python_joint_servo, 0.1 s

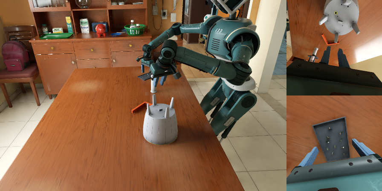R joints 81 48 -107 75 -90 66 -8, 522 -331 29, 0 1 -100, 60 -80 -1, 110. L joints 73 66 -53 82 -80 95 128, 502 385 277, 16 -39 -91, 93 37 0, 25. Torso joints 381. Base. Camera 595 1305 716, -2 -88 -48, -100 3 -3
right.servo_j([1.422, 0.834, -1.863, 1.317, -1.565, 1.153, -0.142])
right.gripper.move(0.110)
left.servo_j([1.275, 1.153, -0.929, 1.429, -1.389, 1.658, 2.234])
left.gripper.move(0.025)
torso.move(0.381)
base.move(0.000, 0.000, 0.000)

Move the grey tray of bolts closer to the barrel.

right.servo_j([1.401, 0.823, -1.864, 1.299, -1.570, 1.134, -0.146])
